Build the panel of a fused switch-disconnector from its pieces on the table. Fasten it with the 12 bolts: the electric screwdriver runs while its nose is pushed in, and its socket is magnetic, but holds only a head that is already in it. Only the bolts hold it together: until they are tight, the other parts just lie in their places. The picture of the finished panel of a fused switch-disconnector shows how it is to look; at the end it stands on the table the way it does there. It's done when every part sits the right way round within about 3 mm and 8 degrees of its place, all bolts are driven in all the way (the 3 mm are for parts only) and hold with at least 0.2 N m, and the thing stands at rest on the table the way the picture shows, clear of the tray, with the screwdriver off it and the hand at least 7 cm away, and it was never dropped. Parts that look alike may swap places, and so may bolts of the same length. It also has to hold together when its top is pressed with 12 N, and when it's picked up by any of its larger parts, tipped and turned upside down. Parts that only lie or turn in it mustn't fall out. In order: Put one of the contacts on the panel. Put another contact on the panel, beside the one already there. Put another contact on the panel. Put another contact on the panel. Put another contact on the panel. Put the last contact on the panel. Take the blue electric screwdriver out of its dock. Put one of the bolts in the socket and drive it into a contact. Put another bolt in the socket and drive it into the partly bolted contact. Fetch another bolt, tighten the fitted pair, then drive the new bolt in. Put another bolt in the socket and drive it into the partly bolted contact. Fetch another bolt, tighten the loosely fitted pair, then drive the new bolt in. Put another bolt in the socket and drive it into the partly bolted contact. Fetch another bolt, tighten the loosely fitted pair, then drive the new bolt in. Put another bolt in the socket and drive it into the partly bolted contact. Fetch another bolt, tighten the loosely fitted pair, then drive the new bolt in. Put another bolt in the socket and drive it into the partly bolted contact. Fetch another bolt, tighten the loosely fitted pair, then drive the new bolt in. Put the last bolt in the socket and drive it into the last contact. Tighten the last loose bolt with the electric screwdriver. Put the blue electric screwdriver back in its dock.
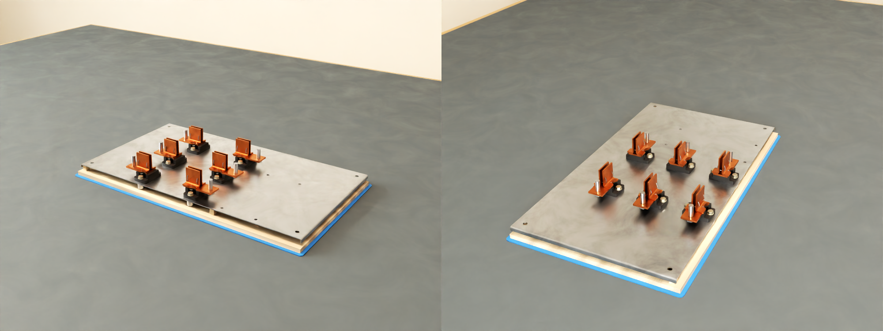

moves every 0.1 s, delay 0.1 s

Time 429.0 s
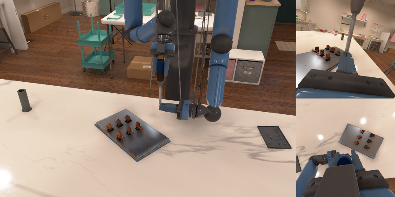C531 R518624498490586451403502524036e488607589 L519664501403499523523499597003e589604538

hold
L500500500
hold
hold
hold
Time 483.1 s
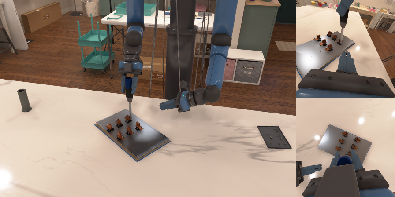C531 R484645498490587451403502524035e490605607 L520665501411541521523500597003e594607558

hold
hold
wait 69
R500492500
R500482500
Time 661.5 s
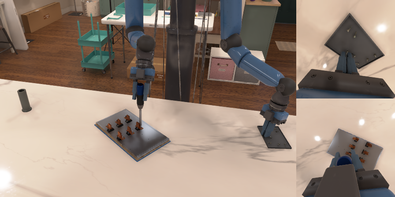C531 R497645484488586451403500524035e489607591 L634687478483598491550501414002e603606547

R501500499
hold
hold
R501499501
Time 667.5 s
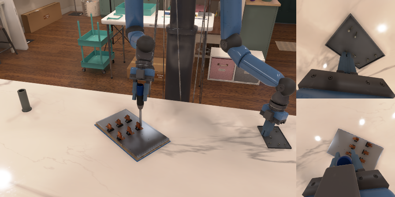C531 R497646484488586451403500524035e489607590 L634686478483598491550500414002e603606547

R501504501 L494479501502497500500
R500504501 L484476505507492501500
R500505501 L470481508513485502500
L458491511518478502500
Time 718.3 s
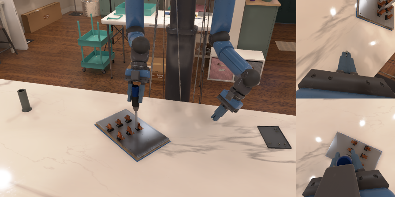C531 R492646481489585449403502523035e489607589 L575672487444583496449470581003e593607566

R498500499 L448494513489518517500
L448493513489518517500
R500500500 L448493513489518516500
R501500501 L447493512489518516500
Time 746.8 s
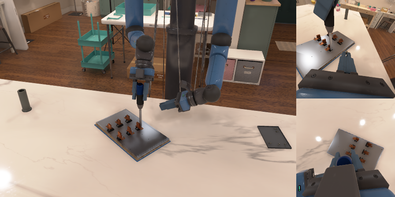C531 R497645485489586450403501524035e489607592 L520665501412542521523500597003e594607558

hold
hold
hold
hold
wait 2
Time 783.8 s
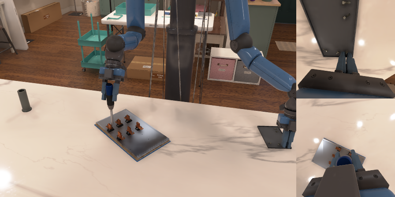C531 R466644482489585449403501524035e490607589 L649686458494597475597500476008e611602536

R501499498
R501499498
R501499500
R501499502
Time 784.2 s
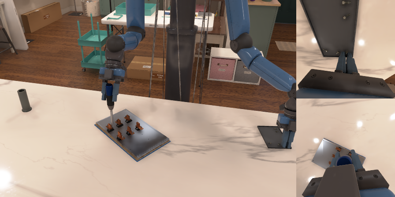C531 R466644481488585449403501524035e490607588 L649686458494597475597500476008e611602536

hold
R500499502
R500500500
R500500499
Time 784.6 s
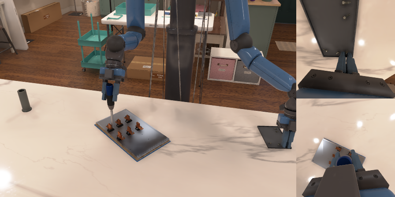C531 R466644482488585449403501524035e491607589 L649686458494597475597500476008e611602536

R499500499
hold
R500500500
hold
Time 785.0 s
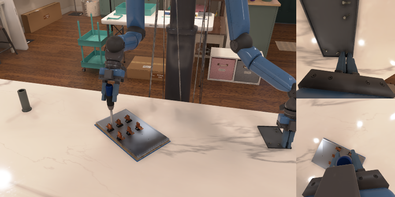C531 R465645482489585449403501524035e490607588 L649686458494597475597500476008e611602536

hold
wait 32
L500500500500501500497
hold
R500500500 L500500500500500500500
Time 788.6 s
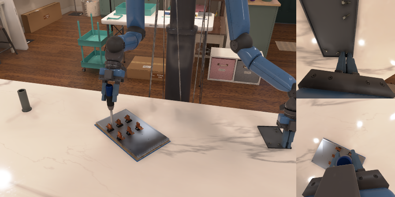C531 R466645482488585449403501524035e490607588 L649686458494597475597500475008e611602536

hold
R500500500
R500500500
hold
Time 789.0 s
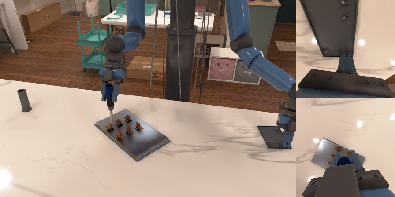C531 R465646481488585449403501524035e490607588 L649686458494597475597500476002e611602536

R501500501 L500500500500500500496
hold
R501500502
L500500500500500500509
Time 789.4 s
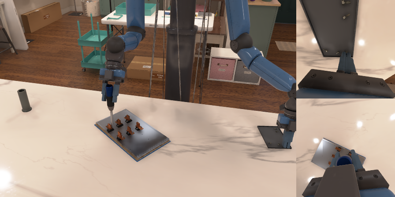C531 R466646482488585449403501524035e490607589 L649686458494597475597500476002e611602536

R500500500
R499500499
R498500499
hold
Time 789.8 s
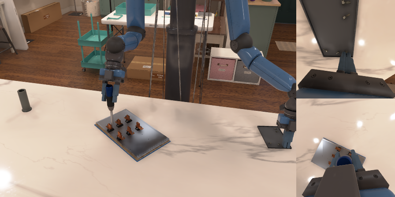C531 R466646482489585449403501524035e490607589 L649686458494597475597500476002e611602536

R500500499 L500500500500500500509
R501500500
R502500500
hold
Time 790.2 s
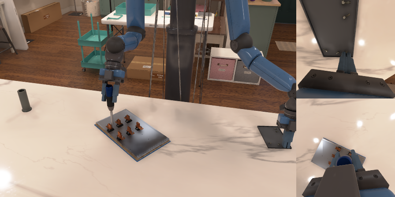C531 R466646482488585449403501524035e490607588 L649686458494597475597500476003e611602536

R500501500
R499501501
L500500500500500500509
hold
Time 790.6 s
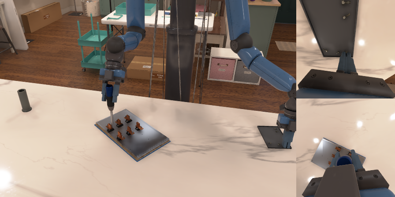C531 R466646482488585449403501524035e490607589 L649686458494597475597500476003e611602536

hold
R500500499
hold
hold
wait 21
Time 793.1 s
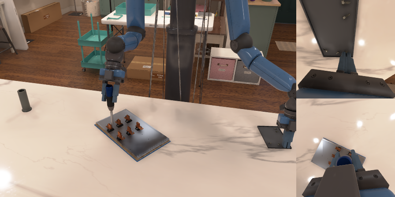C531 R466646482488585449403501524035e490607588 L649686458494597475597500476003e611602536

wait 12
R500501500 L500498500
R500502501 L500490500
R500504501 L497482502501499501500
L490478505503497502500
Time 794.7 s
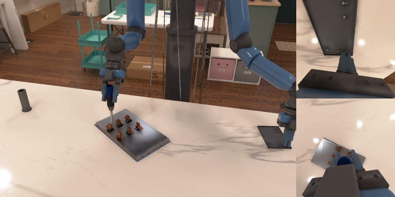C531 R466646482488585449403501524035e490607589 L649683458494597475597500476003e610602536

R500504501 L479480508506494503500
R500505501 L464487513510490506500
L454494517513486508500
R500505500 L450498518514485509500
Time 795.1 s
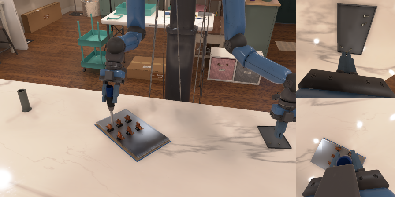C531 R466646482488585449403501524035e491607589 L637676463490598485599508488003e606604540

L449498517515485510500
L449496518515485510500
L449495518515485509500
L449496518515485509500
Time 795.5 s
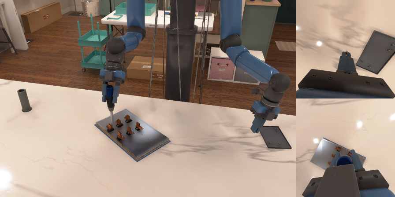C531 R466647482488585449403501524035e491607589 L615675471478598503597521514003e601605543

L448496517514485510500
L447495517514485510500
L447495517515485510500
L447496517515485510500
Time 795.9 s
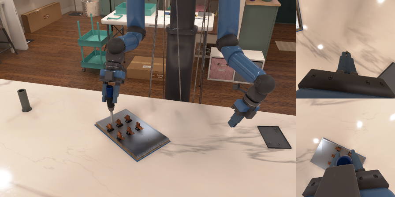C531 R466647482488585449403501524035e491607589 L595673478465593515589527537003e598606546

L447495516515484510500
L448494515515484509500
L448494515515485509500
L448494516514485510500
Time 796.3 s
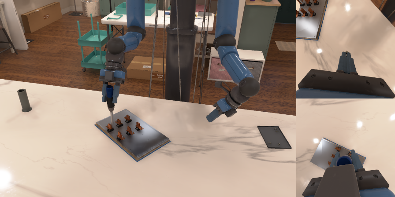C531 R466647482488585449403501524035e491607589 L569671486447581526571526565003e595606549

L449494516514484510500
L449494516514484510500
L448493516514484510500
R500501500 L447493515515484510500
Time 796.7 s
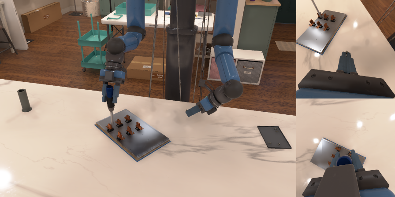C531 R466647482488585449403501524035e491607589 L547668493431567527551519584003e594607553

R500500500 L449494513514485509500
R500499500 L455495512512486508500
R500498500 L464496510510488507500
L475496507508492506500
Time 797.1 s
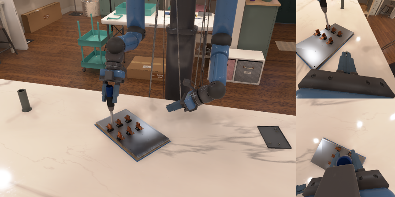C531 R466646482488585449403501524035e491607589 L526666500418553523530505595003e594607558

R500499500 L484497504505494504500
L493499502
hold
hold
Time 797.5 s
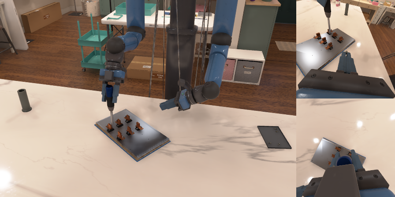C531 R466646482488585449403501524035e491607589 L521665501414548520523501597003e594607559

hold
hold
hold
hold
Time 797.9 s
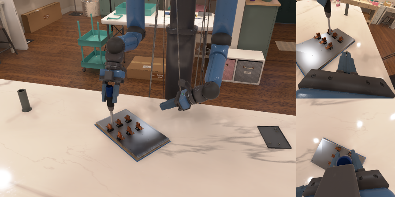C531 R466646482488585449403501524035e491607589 L521665501414548520523501597003e594607559

hold
hold
hold
hold
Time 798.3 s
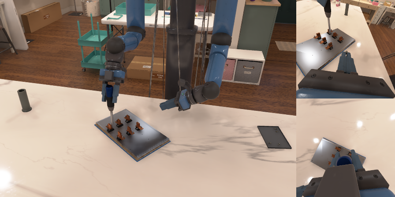C531 R466646482488585449403501524035e491607589 L521665501414548520523501597003e594607559

hold
hold
hold
hold
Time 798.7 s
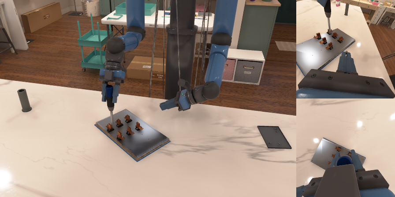C531 R466646482488585449403501524035e491607589 L521665501414548520523501597003e594607559

hold
hold
hold
hold
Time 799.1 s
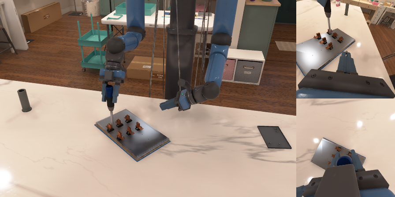C531 R466646482488585449403501524035e491607589 L521665501414548520523501597003e594607559

hold
hold
hold
hold
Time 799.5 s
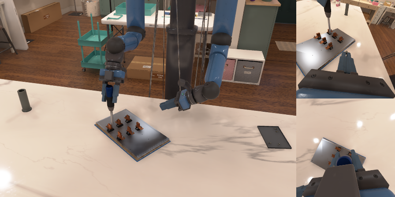C531 R466646482488585449403501524035e491607589 L521665501414548520523501597003e594607559

hold
hold
hold
hold
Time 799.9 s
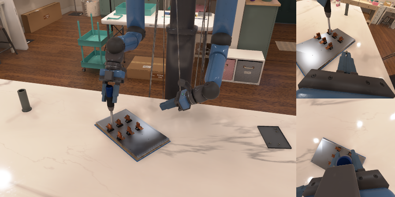C531 R466646482488585449403501524035e491607589 L521665501414548520523501597003e594607559

hold
hold
hold
hold
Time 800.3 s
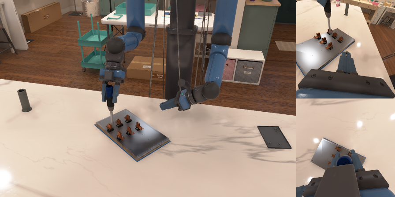C531 R466646482488585449403501524035e491607589 L521665501414548520523501597003e594607559

hold
hold
hold
hold
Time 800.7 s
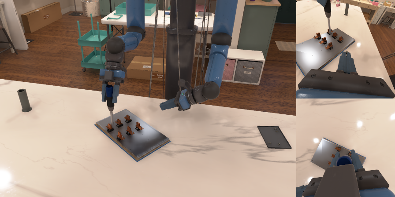C531 R466646482488585449403501524035e491607589 L521665501414548520523501597003e594607559

hold
hold
hold
hold
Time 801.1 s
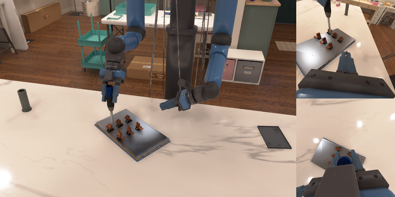C531 R466646482488585449403501524035e491607589 L521665501414548520523501597003e594607559

hold
hold
hold
hold
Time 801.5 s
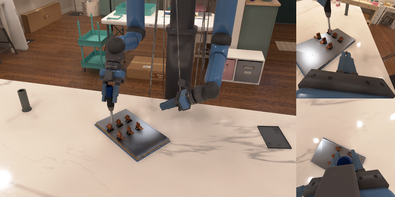C531 R466646482488585449403501524035e491607589 L521665501414548520523501597003e594607559

hold
R500493500
R500484500
R503475501
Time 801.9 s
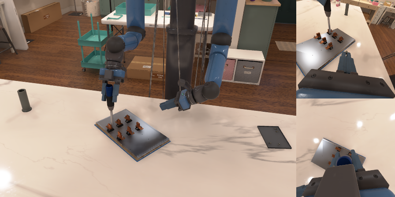C531 R466644482488585449403501524035e490607589 L521665501414548520523501597003e594607559

R508469502
R520470505
R534476510
R543481514
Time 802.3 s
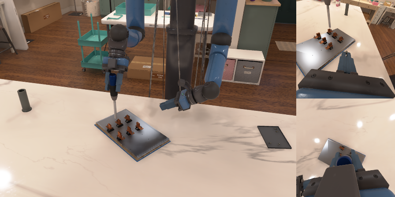C531 R472632483488585449403501524035e490607588 L521665501414548520523501597003e594607559

R546481514
R547481514
R547482514
R547482513
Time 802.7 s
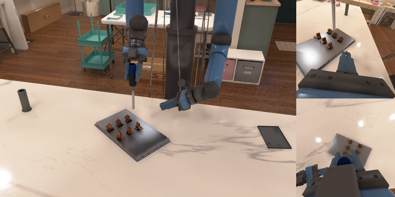C531 R492624489488585449403501524035e489607591 L521665501414548520523501597003e594607559

R546481513
R542484512
R537489509
R529494507
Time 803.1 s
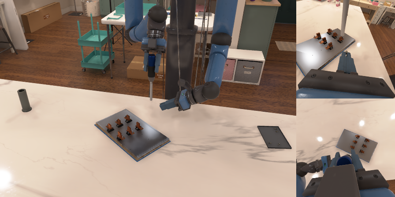C531 R511617495488585449403501524035e489607588 L521665501414548520523501597003e594607559

R521500506
R512502503
R505501501
hold
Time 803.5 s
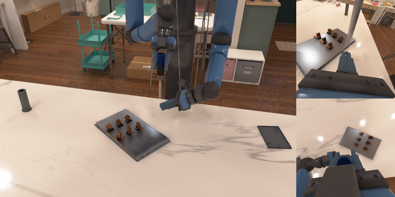C531 R519617497488585449403501524035e490607586 L521665501414548520523501597003e594607559

hold
hold
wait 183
R502505501
R503512501
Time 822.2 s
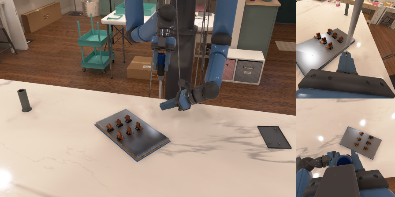C531 R519617497488585449403501524035e490607586 L521665501414548520523501597003e594607559

R502513501
R501510501
R500506501
R499504501
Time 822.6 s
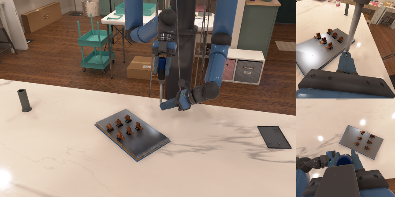C531 R520622497488585449403501524035e489607588 L521665501414548520523501597003e594607559

R500502501
R500501501 L500499501501500501500
R500501500 L499499501502500506500
R500501500 L498499501503500512500
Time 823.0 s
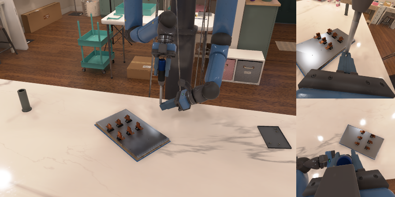C531 R519624497488585449403501524035e488607589 L521665501414548520523501597003e594607559

L498498500504500516500
R500501500 L498498500504500516500
L499498500504500516500
R500502501 L499498500504500516500
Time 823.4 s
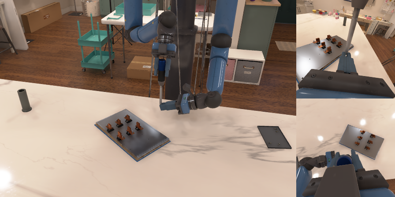C531 R519624497488585449403501524035e488607589 L520665502406527523523500597003e593607554

L498498500504500516500
L498498500504500515500
R499499501 L499498499503500510500
R499497500
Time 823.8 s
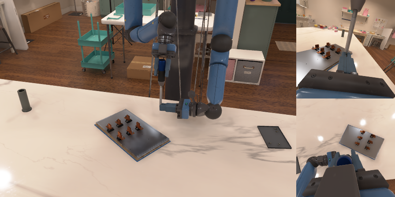C531 R519624497488585449403501524035e488607589 L519665502403503523523500597003e590605541

R499497500
R499498501
R500499501
R500501500
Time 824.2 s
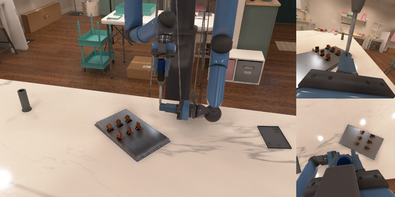C531 R519624497488586449403501524035e488607589 L519664501403500523523499597003e589604538

R500503500
R500504500
R500504500
R500504501
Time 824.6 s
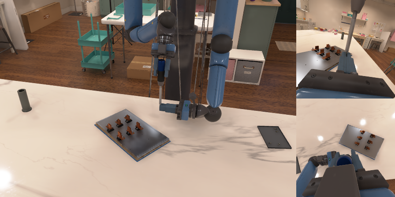C531 R519624497488585449403501524035e488607589 L519665501403501523523499597003e589604538

R500504501
R500504501
hold
hold
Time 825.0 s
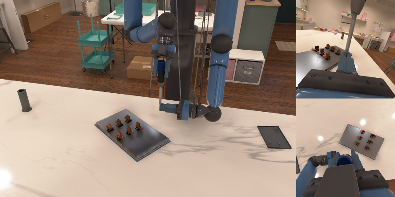C531 R519625497488585449403501524035e488607590 L519665501403501523523499597003e589604538

hold
hold
R500501501
R500500501
